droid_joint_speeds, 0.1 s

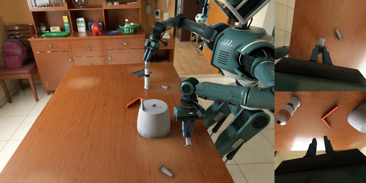R joints 108 52 -100 110 -93 70 -143, 509 -185 270, 39 16 -91, -39 92 0, 25. L joints 86 78 -92 116 -101 91 133, 377 394 146, -1 16 -99, 100 8 0, 14. Torso joints 373. Base. Camera 593 1052 716, -1 -88 -48, -100 3 -3

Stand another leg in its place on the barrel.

[0.00, 0.00, 0.00, 0.00, 0.00, 0.00, 0.00, 0.78, 0.02, -0.05, 0.32, -0.26, 0.91, -0.46, 0.09, 1.00, 0.000, 0.000, 0.000, 0.00]
